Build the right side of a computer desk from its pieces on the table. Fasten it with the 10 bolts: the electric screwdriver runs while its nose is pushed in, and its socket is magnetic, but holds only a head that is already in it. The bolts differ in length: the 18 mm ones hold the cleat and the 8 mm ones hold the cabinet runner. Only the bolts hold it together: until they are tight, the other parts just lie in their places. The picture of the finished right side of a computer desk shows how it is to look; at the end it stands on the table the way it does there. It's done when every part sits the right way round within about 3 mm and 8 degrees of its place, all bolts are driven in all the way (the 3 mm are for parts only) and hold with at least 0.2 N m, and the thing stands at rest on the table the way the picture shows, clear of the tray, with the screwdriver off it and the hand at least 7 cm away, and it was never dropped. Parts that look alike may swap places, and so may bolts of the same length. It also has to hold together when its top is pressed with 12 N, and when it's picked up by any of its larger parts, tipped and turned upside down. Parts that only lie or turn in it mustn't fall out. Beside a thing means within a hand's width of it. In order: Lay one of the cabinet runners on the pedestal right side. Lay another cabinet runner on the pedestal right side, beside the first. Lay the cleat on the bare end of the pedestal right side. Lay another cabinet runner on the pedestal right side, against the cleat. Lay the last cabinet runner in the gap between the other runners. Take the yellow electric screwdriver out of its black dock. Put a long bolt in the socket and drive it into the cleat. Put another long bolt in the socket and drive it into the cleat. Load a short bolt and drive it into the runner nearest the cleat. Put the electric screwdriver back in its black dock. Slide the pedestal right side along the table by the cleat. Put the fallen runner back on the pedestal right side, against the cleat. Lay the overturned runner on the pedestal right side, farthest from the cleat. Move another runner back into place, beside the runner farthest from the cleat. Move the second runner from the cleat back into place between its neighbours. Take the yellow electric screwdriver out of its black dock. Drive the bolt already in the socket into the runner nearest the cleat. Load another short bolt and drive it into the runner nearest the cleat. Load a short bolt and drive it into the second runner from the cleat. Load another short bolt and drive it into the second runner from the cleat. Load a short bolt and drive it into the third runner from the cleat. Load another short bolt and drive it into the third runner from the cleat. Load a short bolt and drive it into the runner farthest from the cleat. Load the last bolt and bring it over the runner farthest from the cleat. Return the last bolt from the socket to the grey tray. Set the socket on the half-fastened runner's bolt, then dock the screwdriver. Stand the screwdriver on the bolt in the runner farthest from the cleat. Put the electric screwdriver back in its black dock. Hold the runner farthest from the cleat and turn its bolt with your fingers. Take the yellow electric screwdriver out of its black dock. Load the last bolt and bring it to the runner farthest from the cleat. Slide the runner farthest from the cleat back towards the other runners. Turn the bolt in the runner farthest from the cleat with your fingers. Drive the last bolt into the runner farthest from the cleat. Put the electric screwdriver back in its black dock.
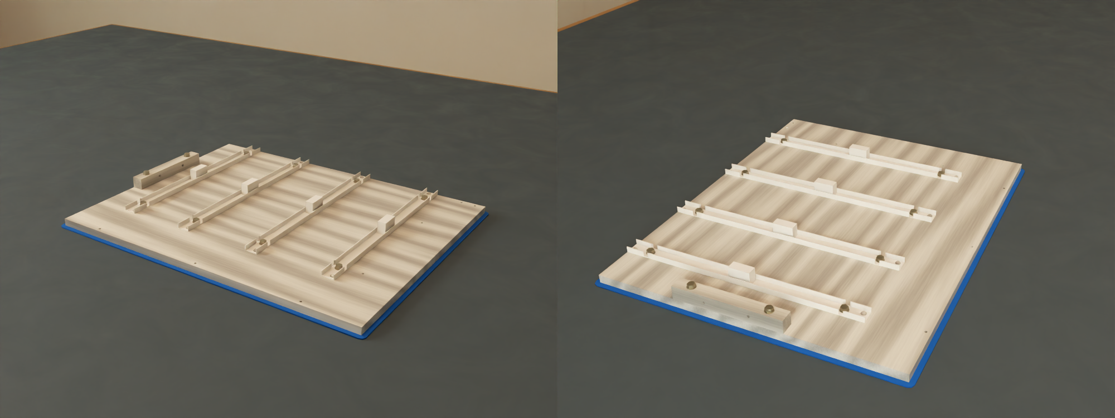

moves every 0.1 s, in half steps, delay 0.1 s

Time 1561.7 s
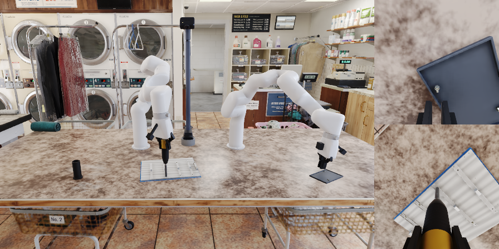C516 R472612549508599509419501558036e454526647 L682647564486599499508500400011e614536621

R500476502
R500464500
R499460498
R500470500
R500482500
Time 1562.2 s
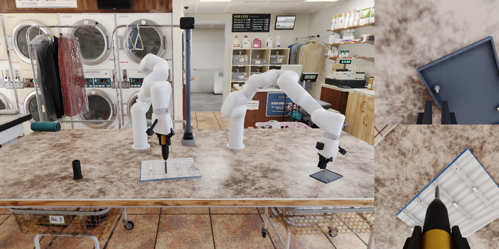C516 R472606549508599509418501558036e452525648 L682647564486599499508500400011e614536621

hold
hold
hold
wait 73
L505502503499502496496
L515504512500508485500
